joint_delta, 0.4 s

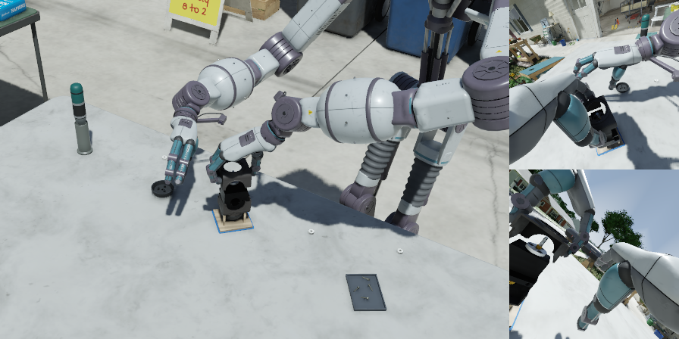R joints 29 26 -20 85 82 -34 -60, 786 -145 139, 51 36 -78, 51 60 62, 119, tips 21 -14 152, 30 130 154, 6 130 154. L joints 90 32 -109 99 50 -35 69, 674 -50 165, -11 -23 -97, -91 41 0, 71, tips 22 -12 153, 33 -103 155, 9 -104 155. Torso joints 563. Base. Camera 1482 913 1112, -54 -59 -60, -76 64 5

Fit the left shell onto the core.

Rt500500500i500500500m500500500 L492496497488506506492485t500485499i499508500m500506500 B500500500
